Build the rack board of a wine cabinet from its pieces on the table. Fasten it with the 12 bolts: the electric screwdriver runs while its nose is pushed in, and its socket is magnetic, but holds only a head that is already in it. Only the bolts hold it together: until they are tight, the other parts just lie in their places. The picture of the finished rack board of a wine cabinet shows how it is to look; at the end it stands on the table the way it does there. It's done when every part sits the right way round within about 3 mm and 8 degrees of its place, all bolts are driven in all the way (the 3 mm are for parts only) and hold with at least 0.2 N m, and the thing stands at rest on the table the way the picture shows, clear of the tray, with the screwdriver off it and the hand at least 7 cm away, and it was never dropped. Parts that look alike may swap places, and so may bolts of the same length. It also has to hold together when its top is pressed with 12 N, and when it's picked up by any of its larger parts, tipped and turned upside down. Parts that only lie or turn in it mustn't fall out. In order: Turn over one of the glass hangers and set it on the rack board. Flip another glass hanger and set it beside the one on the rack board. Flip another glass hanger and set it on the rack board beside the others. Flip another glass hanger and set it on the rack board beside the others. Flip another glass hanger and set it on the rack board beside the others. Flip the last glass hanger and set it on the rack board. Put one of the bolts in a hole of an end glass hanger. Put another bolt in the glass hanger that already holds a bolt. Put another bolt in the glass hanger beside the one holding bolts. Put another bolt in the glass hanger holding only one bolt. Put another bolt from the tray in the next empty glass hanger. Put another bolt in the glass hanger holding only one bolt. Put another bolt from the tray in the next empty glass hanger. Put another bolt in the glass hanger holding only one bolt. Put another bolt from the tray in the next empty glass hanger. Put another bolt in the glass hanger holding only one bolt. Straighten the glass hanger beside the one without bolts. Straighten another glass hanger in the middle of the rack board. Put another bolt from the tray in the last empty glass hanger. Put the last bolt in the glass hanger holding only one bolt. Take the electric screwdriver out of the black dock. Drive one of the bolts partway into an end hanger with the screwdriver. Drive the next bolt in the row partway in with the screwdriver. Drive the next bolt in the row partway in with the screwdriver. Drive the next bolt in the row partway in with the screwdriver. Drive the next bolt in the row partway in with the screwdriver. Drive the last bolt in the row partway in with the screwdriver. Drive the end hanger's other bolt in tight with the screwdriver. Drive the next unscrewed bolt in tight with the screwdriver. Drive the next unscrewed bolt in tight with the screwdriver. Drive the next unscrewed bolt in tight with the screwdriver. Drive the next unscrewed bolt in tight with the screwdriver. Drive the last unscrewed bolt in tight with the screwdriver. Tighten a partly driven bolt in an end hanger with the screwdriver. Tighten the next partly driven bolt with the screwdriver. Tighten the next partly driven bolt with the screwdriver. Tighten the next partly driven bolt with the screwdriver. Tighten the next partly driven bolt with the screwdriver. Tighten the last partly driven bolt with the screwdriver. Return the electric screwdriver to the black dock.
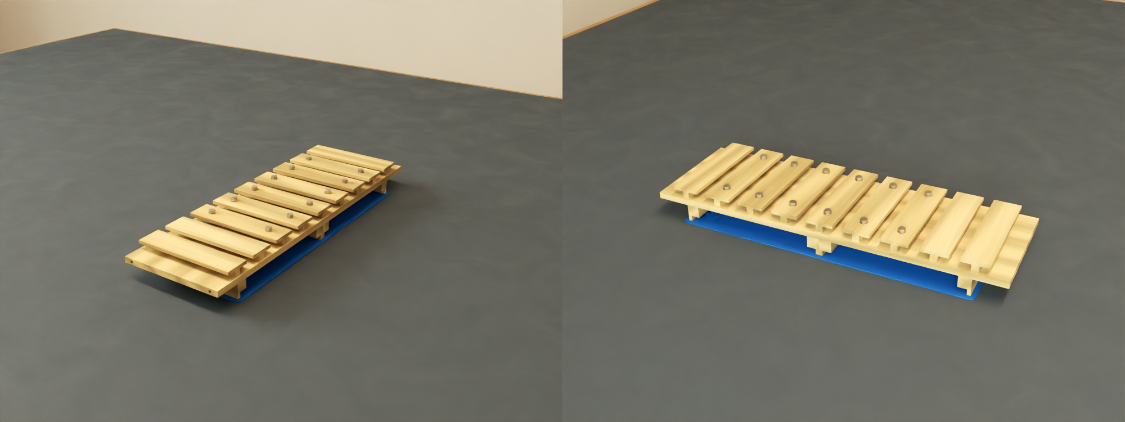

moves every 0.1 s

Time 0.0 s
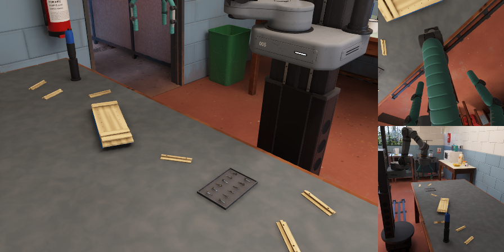C529 R473574552500600500430500571128e523470546

hold
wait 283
R501500499500500500492
R503501495500498500500
R507501488499495500500
R512501479499491500500
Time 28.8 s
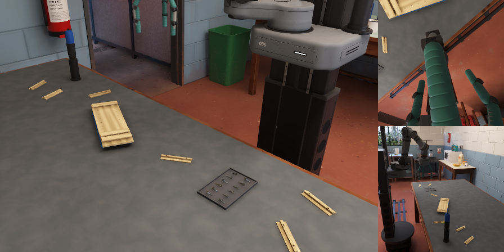C529 R475574548500600499427501568120e525470546

R517501472499488500500
R521502466499486499500
R523503461498484499500
R524504458498483499500
R524504458498482498500
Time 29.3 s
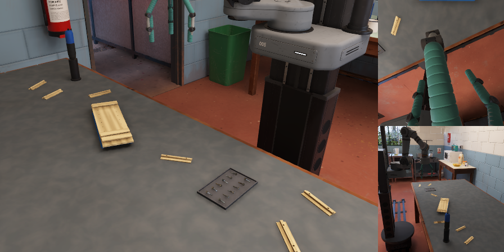C529 R486576529501600498410502544120e533468539

R525503458498482498500
R527503458498483498500
R528503458498483498500
R527504458498483498500
R527505458498483498500
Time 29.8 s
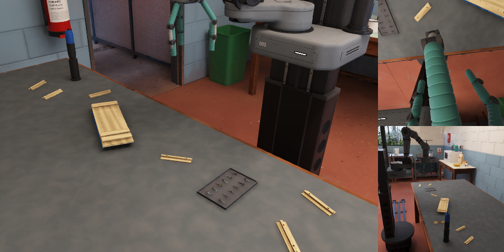C529 R501577506505600496401505513120e539468532

R527505458498483497500
R526503457498483497500
R525502456498483497500
R523504456499483498500
R521505457499485498500
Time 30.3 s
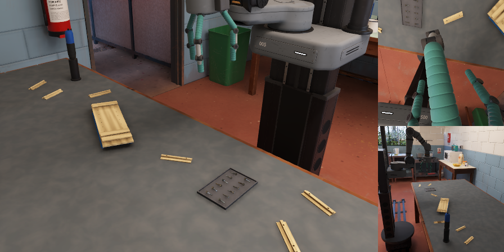C529 R514580483510600498402509481120e538468520

R522505458499488498500
R524504458499492498500
R525503460
R524502460500501499500
R523503459500502499500
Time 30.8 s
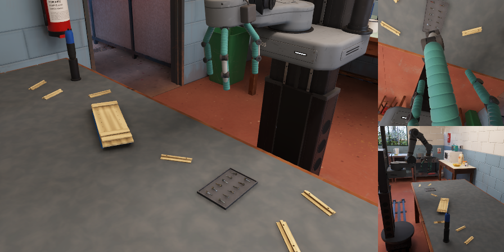C529 R527581461512599499404512473120e538470503

R524504458500503499500
R525505457500503499500
R527505457500503499500
R526504457500503499500
R525503458500503499500
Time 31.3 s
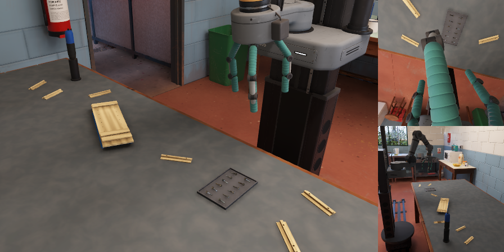C529 R540584438514599501403514478120e542473484

R525502458500503499500
R526503458500504500500
R525504457500504500500
R524505457500503499500
R524504457500503499500
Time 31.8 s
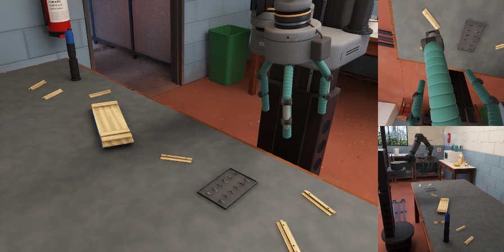C529 R554586415515599502402515485120e549480465

R523504459
R521503464499502500500
R518503470499503500500
R512502479
R506501487500501500500
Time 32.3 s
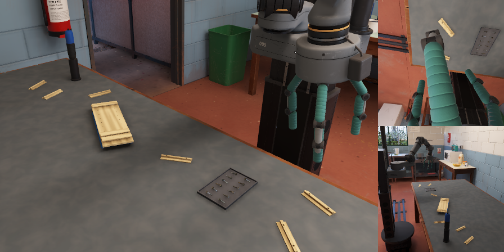C529 R563588399515599502402515489120e556489451

R502500494
hold
hold
hold
hold
hold
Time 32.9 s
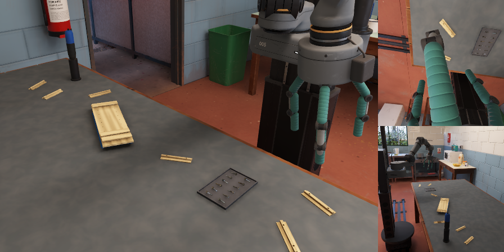C529 R564587398515599502402515489120e557490450

R500502500
R500507500e500507501
R500514500e500514501
R500519500e500520501
R500524499e500524501
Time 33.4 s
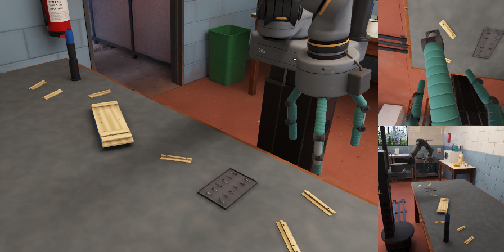C529 R564594398515599502402515489120e557495450

R500529500e500529501
R500532500e500532501
R499533500e501535502
R499534500e503538503
R500534500e505539504
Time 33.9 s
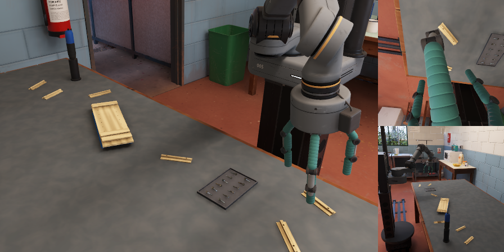C529 R564612398514599503402515489120e555511449

R500532500499500499500e507538504
R500529500e509535505
R499525501e510532505
R500519500e511527505
R499514500e511522504
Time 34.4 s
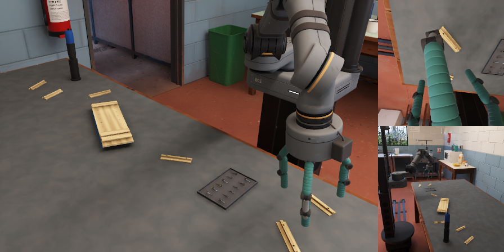C529 R564626398515599502402515489120e554525449

R499508500e511515504
R500502500e510509503
hold
hold
hold
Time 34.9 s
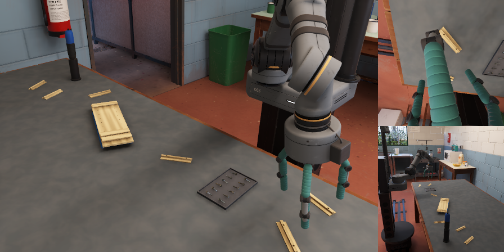C529 R564627398516599502402516489120e556529450

hold
hold
hold
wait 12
R500502501
R500509501
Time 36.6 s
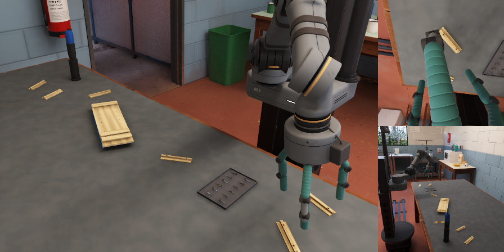C529 R564627398515599502402515489120e556529450

R500518501
R500528500
R500533500
R500531500
R501525499
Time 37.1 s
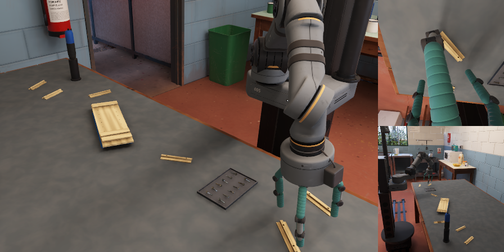C529 R564641398515599502402516489120e556535445

R501516499
R500509500
hold
hold
hold
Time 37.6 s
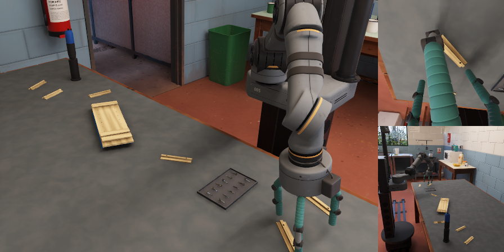C529 R564646398515599502402516489120e556537444

hold
hold
hold
R500500500500499500500
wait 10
R500501500
R499504500
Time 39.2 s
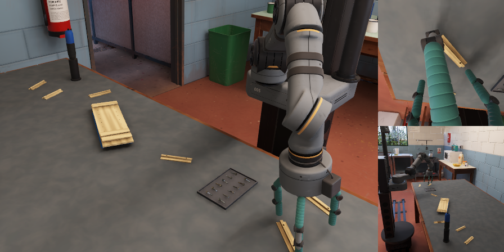C529 R564646398515599502402516488120e556537444

R499506501500501500500
R499507501
R500505501
R500503500
hold
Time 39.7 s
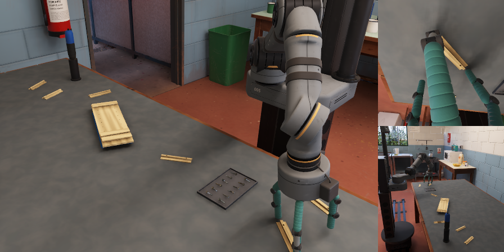C529 R564649398515599502402516489120e555538443

hold
R500499500500500500487
hold
R500500500
hold
hold
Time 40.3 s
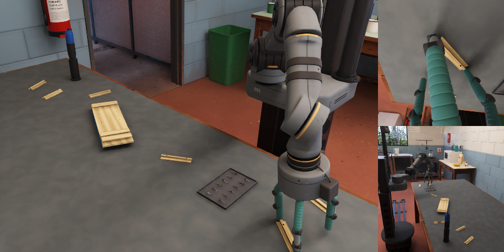C529 R564649398515599502402515489110e555538443

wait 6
R500500500
R500499500
R501497499500503500500
R501496498500508500500
R500496496500515500500
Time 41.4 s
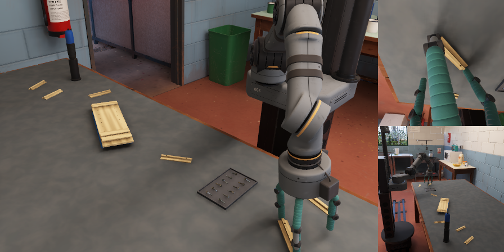C529 R564647398515599500401515497110e555537443

R499496493500524500500
R498497492500531500500
R498499491500534500500
R498501492500533500500
R498503494500527500500
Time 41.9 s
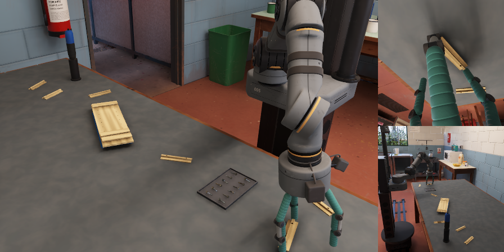C529 R563647393513599492415515551110e556535444

R498504496500518500500
R498505498500510500500
R499504499
R500503500
hold
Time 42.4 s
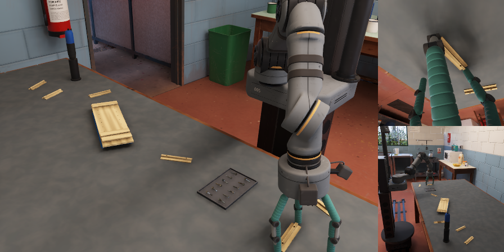C529 R562649393512599490423515562110e557536443

hold
R500501500500500500510
hold
hold
hold
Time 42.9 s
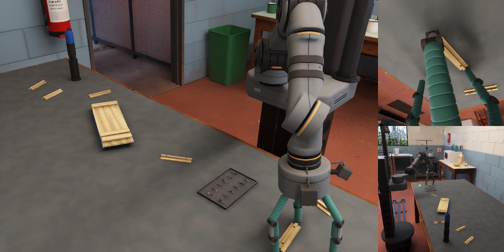C529 R562649393512599490423515562120e557536443

hold
hold
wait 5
R500500501499500499500
R499499501497500497500
R498496502495500493500
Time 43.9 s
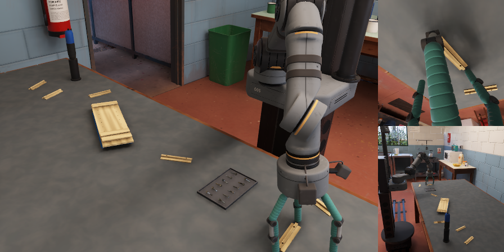C529 R562649393514598489423518561120e556535444

R497494502492500489500
R496492503489500485500
R495489504487500483500
R493488504486500482500
R493489504486500482500
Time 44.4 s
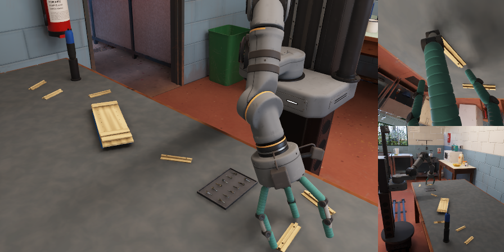C529 R560644395538588470431548555120e540534454

R494490504486500481500
R494490503485500481500
R493491503485500481500
R493492504485500481500
R495494503487500483500
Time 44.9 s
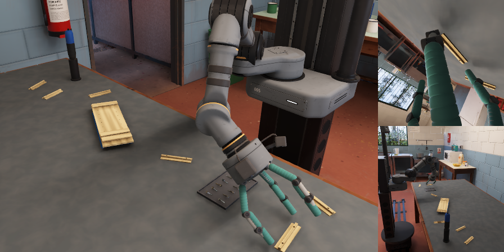C529 R557640397562561451452579538120e521544462

R496497502489500485500
R498501502492500489500
R499504501495500493500
R501505500497500496500
R501505499
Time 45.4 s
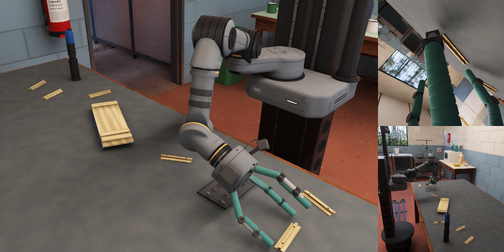C529 R556640397571542444467591526120e514556462

hold
R500501500
hold
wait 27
R501501499
R502502498
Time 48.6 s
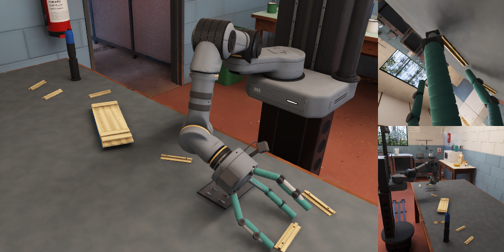C529 R556641397571542444467591526120e514557462

R503503498
R504503498
R504503498
R503503498500500501500
R502502498
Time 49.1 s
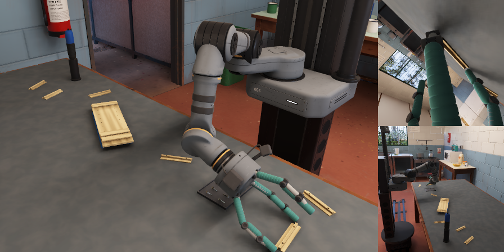C529 R558643396571542444467591526120e515558461

hold
hold
R501501500500500500489
hold
hold
R500500499
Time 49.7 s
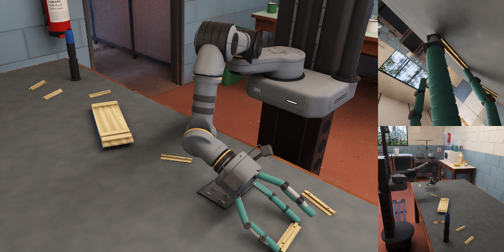C529 R558643396571543444467590527111e515558460

hold
hold
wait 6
R501498500
R501496499501500502500
R502496498504500505500
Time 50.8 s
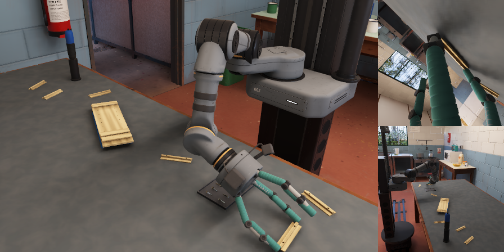C529 R558642396570545444465589528110e516556460

R504497498507500508500
R505499497509500511500
R505501496510499513500
R505502495511499514500
R505503495511500515500
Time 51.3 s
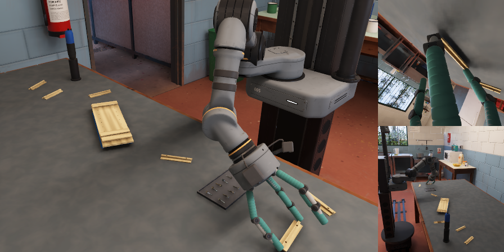C529 R561642394558568455447574542110e525544459

R505502496511500515500
R504502497511500515500
R504503497511500515500
R504505497511500515500
R504505496511500514500
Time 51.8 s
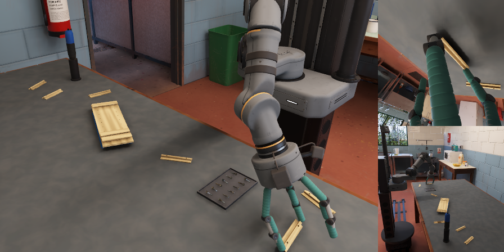C529 R563644392537588471431547554110e540535453

R504505497512500514500
R503506498512500515500
R503506498511500516500
R503506498511500516500
R502506499511500515500
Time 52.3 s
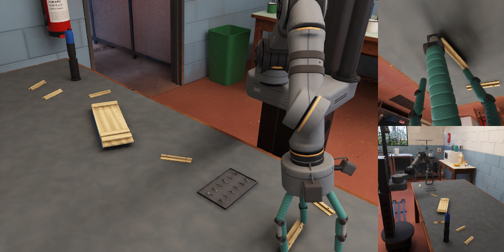C529 R565646391513599490422516561110e557534444

R501505499509500512500
R499504500507501509500
R499503501
R499504501501500502500
R501503500
